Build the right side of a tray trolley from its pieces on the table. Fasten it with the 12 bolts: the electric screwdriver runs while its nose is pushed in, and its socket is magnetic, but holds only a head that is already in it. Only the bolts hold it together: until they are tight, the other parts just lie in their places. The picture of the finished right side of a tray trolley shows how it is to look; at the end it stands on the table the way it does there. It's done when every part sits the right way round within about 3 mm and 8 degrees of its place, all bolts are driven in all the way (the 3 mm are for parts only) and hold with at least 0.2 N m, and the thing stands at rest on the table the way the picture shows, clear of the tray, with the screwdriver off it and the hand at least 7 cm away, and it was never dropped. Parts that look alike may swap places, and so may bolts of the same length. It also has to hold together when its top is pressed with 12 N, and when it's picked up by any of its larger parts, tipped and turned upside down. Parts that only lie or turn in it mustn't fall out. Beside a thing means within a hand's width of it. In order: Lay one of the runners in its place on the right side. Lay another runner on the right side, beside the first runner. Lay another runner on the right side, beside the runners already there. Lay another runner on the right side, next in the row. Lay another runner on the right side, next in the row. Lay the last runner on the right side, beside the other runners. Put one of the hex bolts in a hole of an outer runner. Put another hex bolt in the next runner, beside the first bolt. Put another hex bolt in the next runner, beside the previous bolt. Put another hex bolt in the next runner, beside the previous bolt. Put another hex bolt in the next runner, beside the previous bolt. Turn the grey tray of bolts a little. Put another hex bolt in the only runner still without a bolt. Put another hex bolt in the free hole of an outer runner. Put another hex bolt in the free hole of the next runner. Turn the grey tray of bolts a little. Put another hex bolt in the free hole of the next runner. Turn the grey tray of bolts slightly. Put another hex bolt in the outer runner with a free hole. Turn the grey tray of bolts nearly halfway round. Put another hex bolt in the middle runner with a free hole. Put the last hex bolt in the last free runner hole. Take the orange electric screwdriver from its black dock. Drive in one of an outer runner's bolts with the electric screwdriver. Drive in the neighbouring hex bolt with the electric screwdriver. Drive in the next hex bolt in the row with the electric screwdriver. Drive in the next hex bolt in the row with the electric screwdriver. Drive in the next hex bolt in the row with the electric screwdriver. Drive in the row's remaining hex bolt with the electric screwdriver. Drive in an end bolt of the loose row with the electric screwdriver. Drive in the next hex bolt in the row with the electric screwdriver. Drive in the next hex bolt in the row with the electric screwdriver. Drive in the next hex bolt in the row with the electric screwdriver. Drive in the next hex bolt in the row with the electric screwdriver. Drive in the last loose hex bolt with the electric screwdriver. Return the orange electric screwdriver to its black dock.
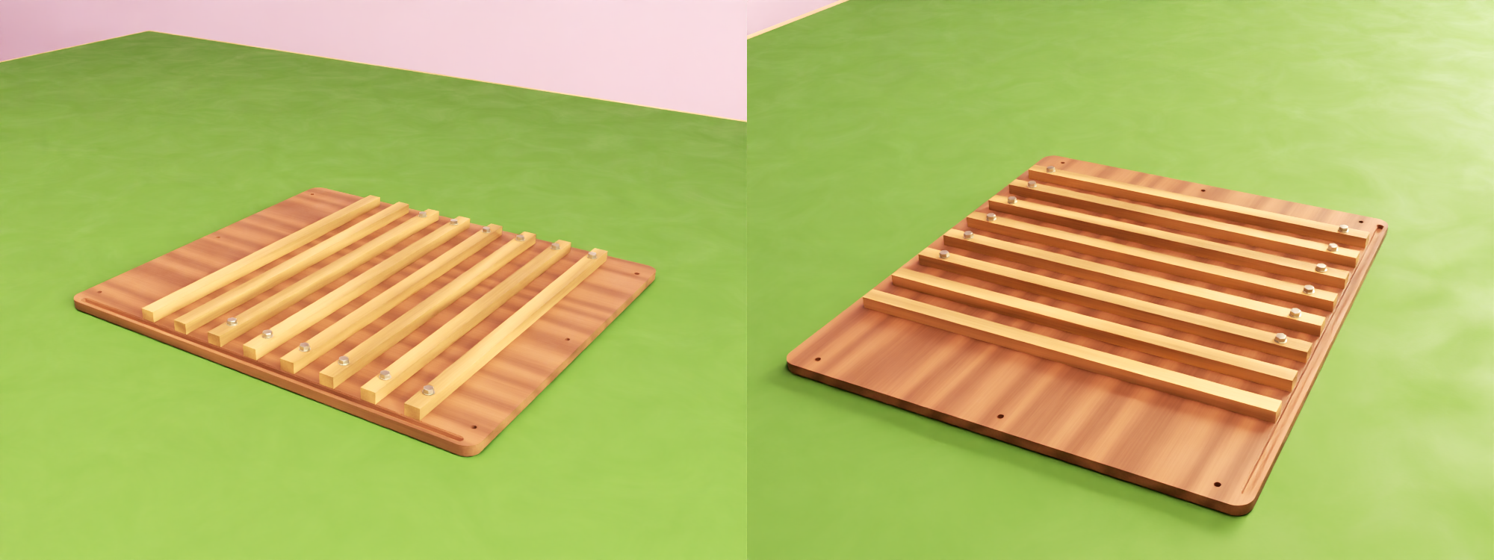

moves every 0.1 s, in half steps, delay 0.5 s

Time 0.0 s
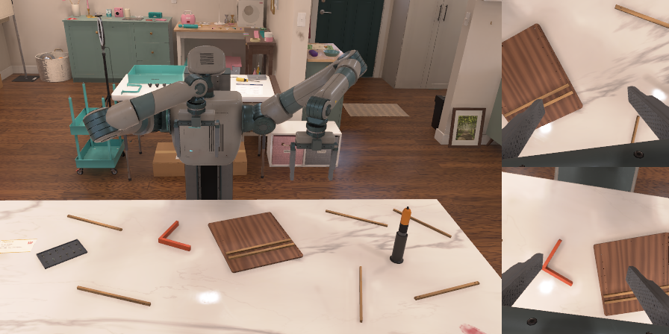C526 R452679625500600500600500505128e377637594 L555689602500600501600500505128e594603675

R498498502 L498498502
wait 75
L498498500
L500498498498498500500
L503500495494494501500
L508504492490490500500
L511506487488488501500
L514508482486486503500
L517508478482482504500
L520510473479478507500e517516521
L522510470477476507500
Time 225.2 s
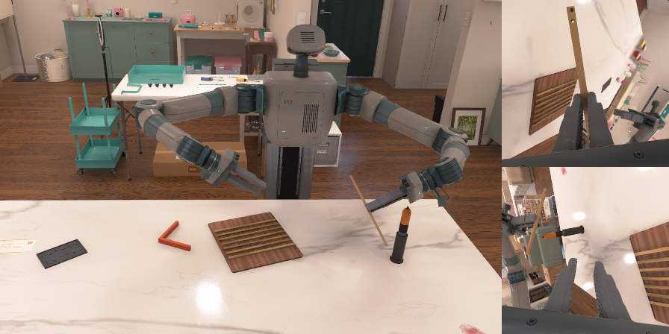C526 R513679566586551503450583524027e407643636 L591684550412547495463425445009e686661630

R618442494483498463500 L469436573464506531500
R603446493486498466500 L479454554472504523500
R587452493487500472500 L484468538481504517500
R564464494491500477500 L488482521
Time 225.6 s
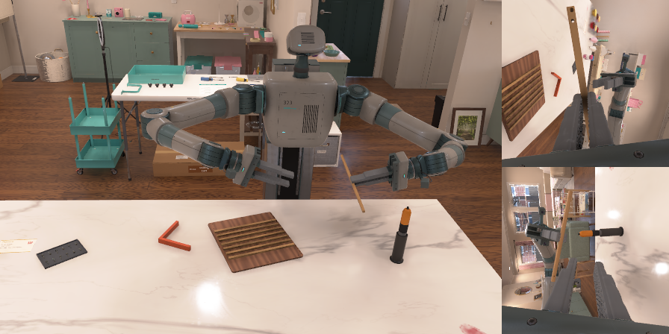C526 R536669565595530504470594513027e414648627 L580668565403522495480405475009e691671637

R545476498493500485500
R523486501496500491500
R509492502
hold
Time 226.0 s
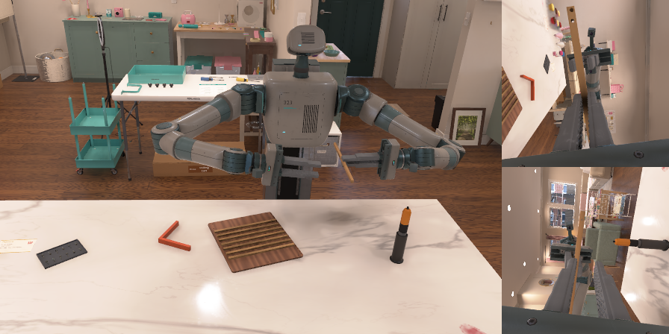C526 R557659564600509504491600504027e425658618 L574657577400503495497400497009e693679643

hold
hold
hold
hold
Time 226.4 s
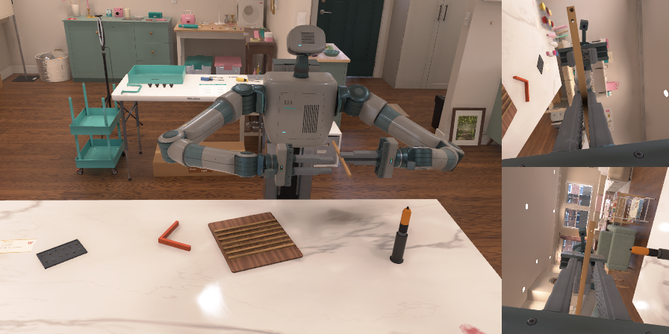C526 R565655563600500504500600500027e432664614 L573656578400501496500400500009e693681644

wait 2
R503498503
R509500502
R521502503
R533502503502500500500
R542500505
R542498505 L501498504
R534498505500502500500
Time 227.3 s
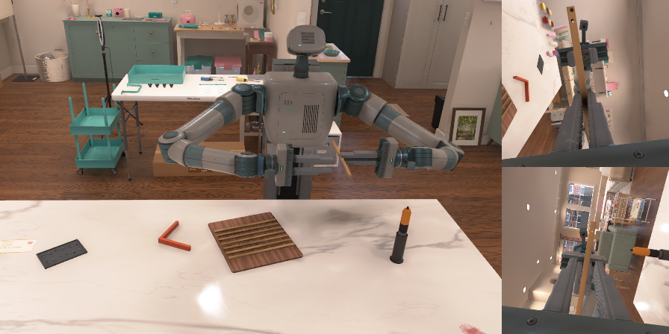C526 R565655563600500504500600500027e432665614 L573656578400501496499400499009e693681644

R524500505
R513500503
hold
hold
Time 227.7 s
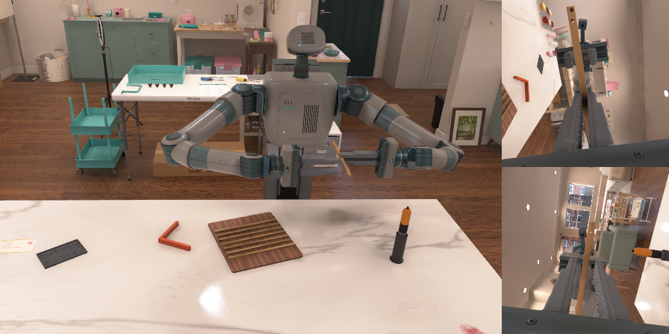C526 R570656563600500504500600501027e436665611 L573656578400501496499400499009e693681644

R498498502500500500474
hold
hold
hold
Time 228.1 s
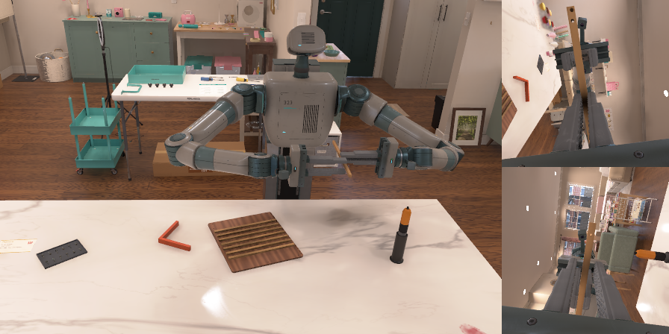C526 R575656563600500503500600501027e439665610 L574656578400501496499400499009e693681644

hold
hold
hold
hold
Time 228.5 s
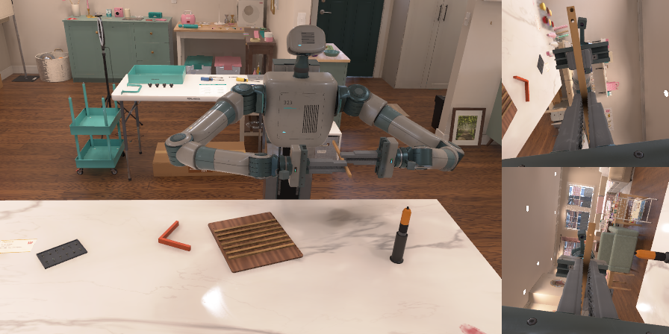C526 R576656563600500503500600501009e439665610 L574656578400501496499400499009e693681644

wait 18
L498498502500500500516
hold
hold
L505498503
L513498503498500500500
L520502508496500499500
L522506516491500496500
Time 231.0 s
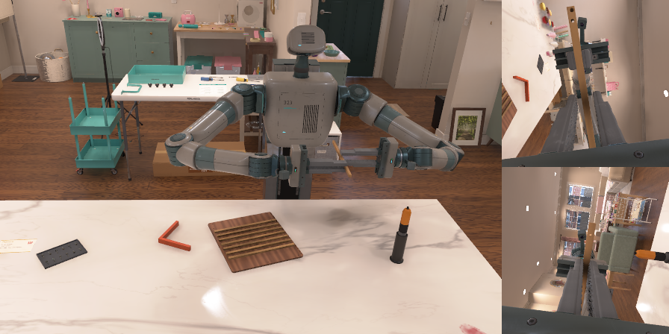C526 R576656563600500503500600501009e439665609 L574656578400501496499400499025e693681644

L517512531481502488500
L511516547471502482500
L501522566457506475500
L494528581448508469500
L498532591441512464500
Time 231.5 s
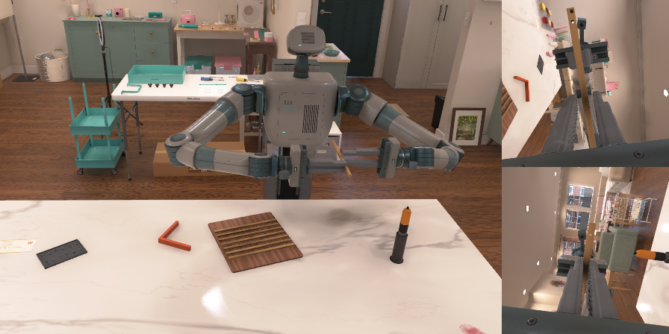C526 R576656563600500503500600501009e439665610 L576656579400500496500400500025e694681645

L508534590440514462500
L515534583445516465500
L513536573452518470500
L497538558462516476500
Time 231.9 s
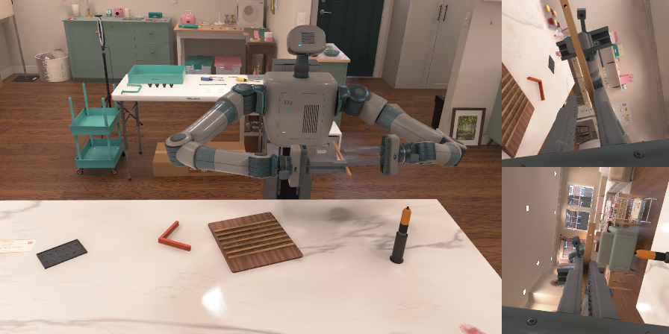C526 R576656563600500503500600501009e439665610 L578659586401510496490402517025e698678650

L477536542473512481500e498492492
L452538525485508489500
L433536511
L427534504
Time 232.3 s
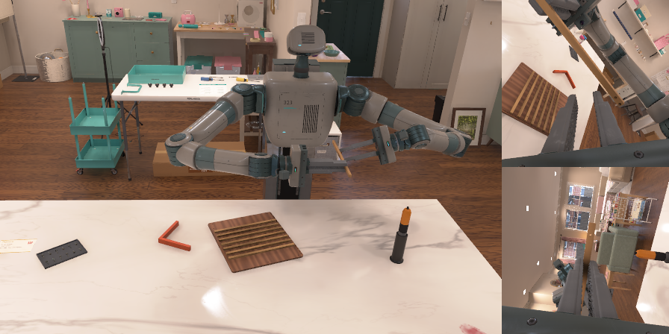C526 R576656563600500503500600501009e439665610 L579665601405531496472419552025e704672657

L434528501
L451520501
L466512502
L482506502
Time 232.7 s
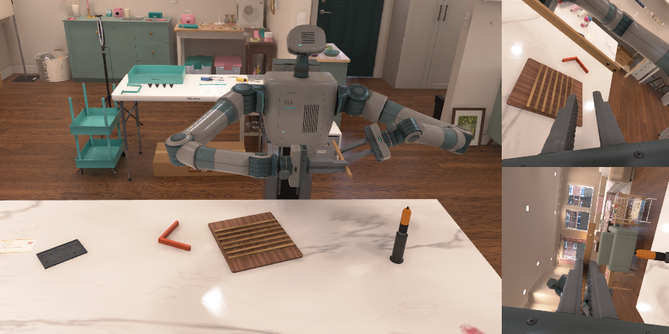C526 R576656563600500503500600501009e439665610 L576672610409542497467435568025e705670657

hold
hold
hold
L498498502
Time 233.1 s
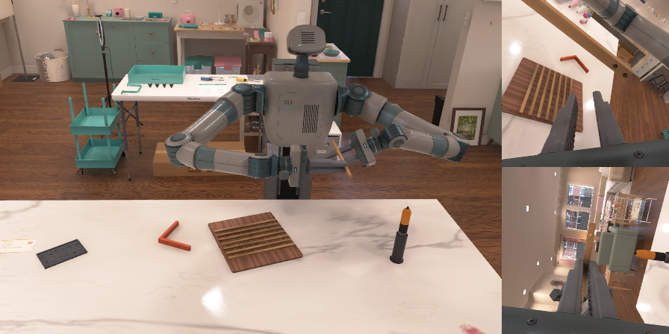C526 R576656563600500503500600501009e439665609 L564678610409542497468435569025e698674648

hold
hold
hold
hold
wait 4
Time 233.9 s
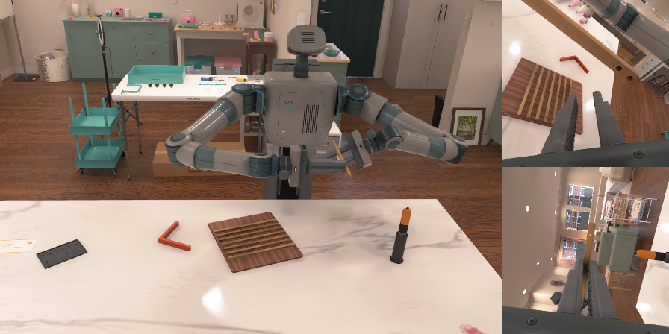C526 R576656563600500503500600501009e439665610 L562679610409542497468435569025e697675646

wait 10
L507496503
L515492503
L531486503
L544478502
L561472505
R499498504 L571466506
R492502508503500505500 L571466506
R480508513507500511500 L561470505
R462516523515502519500 L544478502
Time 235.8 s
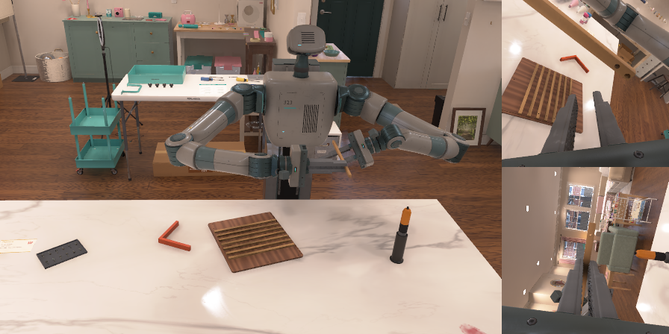C526 R576656563600500503500600501009e439665610 L565678610409542497468435569025e698674648

R444526533521504528500e446416525 L527486502
R426540544527506539500 L513490503e506490507
R410552553533508546500
R401560561536510551500 L500494502
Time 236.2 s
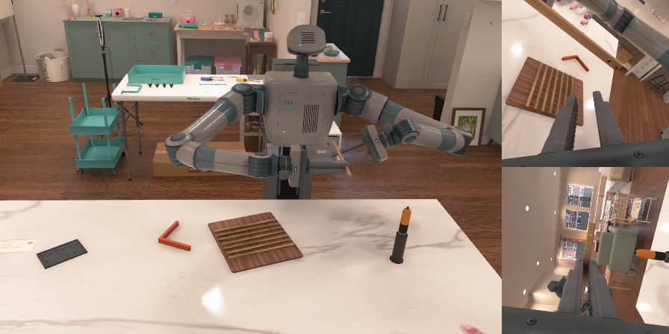C526 R575656564600500503500600501009e439664610 L577673610409542497468435569025e705670658

R396570567537512553500
R396574565535514554500
R395578563533516554500
R397582562530520553500
